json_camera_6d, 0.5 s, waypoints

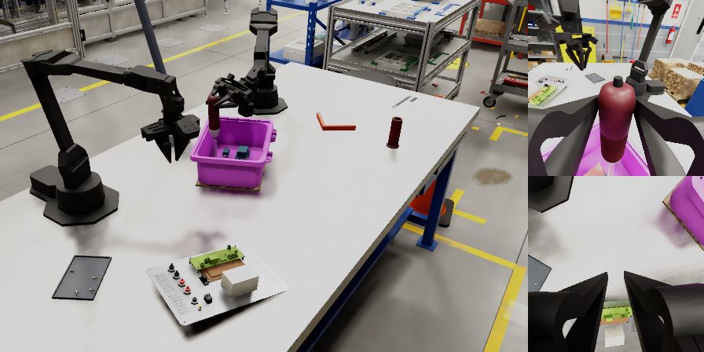R -239 -47 1323, -2 86 51, 79 -30 54, 18. L -155 -217 1518, -69 55 -46, -71 -39 59, 35. Camera 852, 3 -86 -52
{"right": {"position": [-0.239, -0.047, 1.323], "rotation": [-0.618, -0.413, 0.669, 0.786, -0.304, 0.538], "gripper": 0.018}, "left": {"position": [-0.155, -0.217, 1.518], "rotation": [-0.149, -0.735, -0.661, -0.706, -0.389, 0.592], "gripper": 0.035}}

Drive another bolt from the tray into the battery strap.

{"right": {"position": [-0.239, -0.046, 1.323], "rotation": [-0.609, -0.425, 0.670, 0.793, -0.296, 0.533], "gripper": 0.018}, "left": {"position": [-0.157, -0.208, 1.522], "rotation": [-0.148, -0.732, -0.665, -0.706, -0.393, 0.590], "gripper": 0.025}}
